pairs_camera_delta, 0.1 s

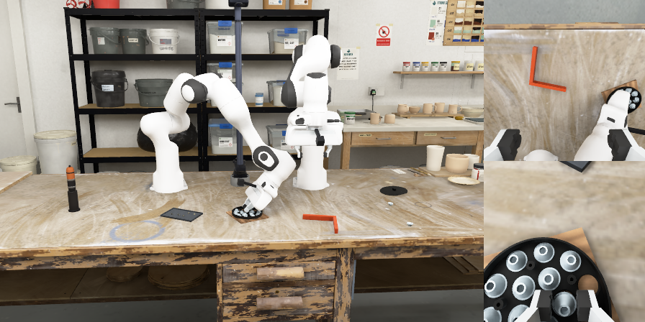R 18 194 1690, -67 74 5, -18 -23 96, 22. L 258 -25 1462, 0 97 24, -100 2 -6, 80. Camera 618, 0 -97 -24

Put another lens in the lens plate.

R: position x=+0 y=+0 z=+1 grip=-5 | L: position x=+0 y=+0 z=+0
